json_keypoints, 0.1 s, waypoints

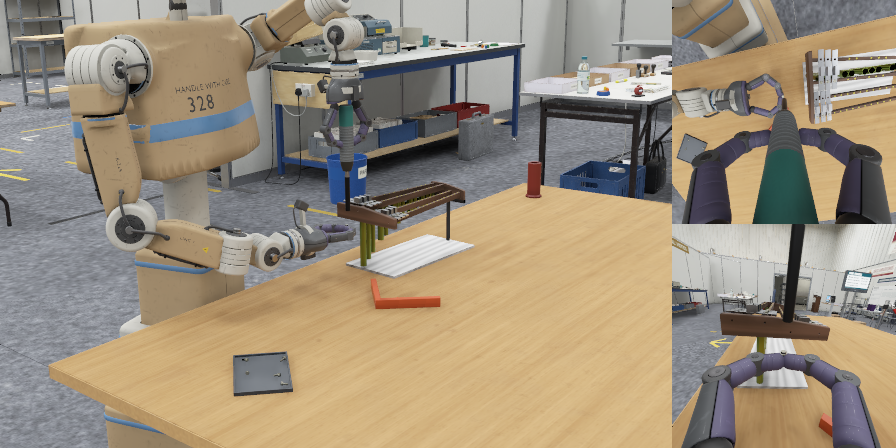R 352 99 121, 41 91 0, 91 -40 5, 0, tips 0 -7 129, 0 6 130. L 353 96 300, 0 0 -100, 42 91 0, 24, tips 0 21 130, 0 -19 131. Base. Camera 1088 -1554 640, -40 87 -27, 91 41 -3
{"right": {"points": [303.6, -11.1, 120.7, 343.1, 102.7, 120.4, 361.4, 94.6, 121.4], "thumb": [0.0, -7.2, 129.3], "index": [0.0, 5.8, 130.2]}, "left": {"points": [353.0, 96.2, 420.5, 362.4, 116.2, 300.5, 343.9, 76.7, 300.4], "thumb": [0.0, 21.2, 130.3], "index": [0.0, -19.0, 130.8]}, "base": [0.0, 0.0, 0.000]}

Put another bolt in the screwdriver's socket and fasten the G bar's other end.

{"right": {"points": [302.1, -6.3, 120.5, 342.9, 107.0, 121.5, 361.5, 98.4, 121.7], "thumb": [0.0, -2.6, 126.2], "index": [0.0, -2.1, 124.9]}, "left": {"points": [352.8, 97.1, 421.3, 359.3, 109.9, 301.3, 346.7, 83.3, 301.3], "thumb": [0.0, 8.3, 123.3], "index": [0.0, 1.4, 119.0]}}
